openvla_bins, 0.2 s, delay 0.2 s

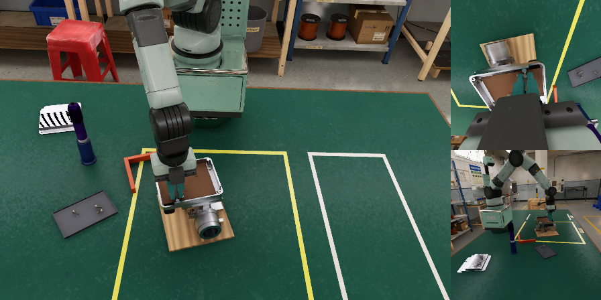R -121 102 930, -4 72 70, -96 17 -24, 8. Camera 869, 5 -72 -70

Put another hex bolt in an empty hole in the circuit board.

128 128 128 128 128 128 16
